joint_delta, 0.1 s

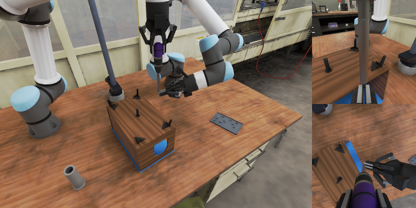R joints 49 15 62 78 90 69, 350 115 1180, 0 1 -100, 34 94 1, 34. L joints -6 1 119 65 42 26, 362 137 976, -47 -80 -37, -86 50 0, 2. Camera 861 -183 1394, -67 38 -64, 50 87 -2

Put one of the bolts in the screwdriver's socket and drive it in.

R500501498498500405490 L500500500499500499498
